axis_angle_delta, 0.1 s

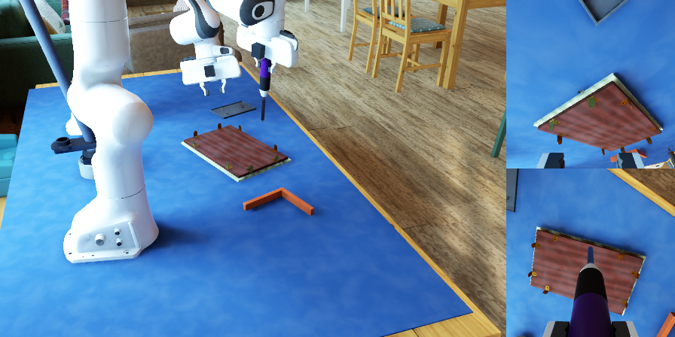R 524 -36 281, 0 20 -98, 55 -82 -16, 31. L 418 211 128, -1 -44 -90, 94 -30 14, 40. Camera 60 -1442 758, 25 84 -49, 96 -29 -2

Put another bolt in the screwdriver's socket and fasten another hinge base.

right position: -0.1 -5.0 -1.0; rotation: -1.00 0.05 0.00 5.9; gripper: 0.0
left position: -0.1 -0.7 0.5; rotation: 0.72 -0.28 -0.64 9.4
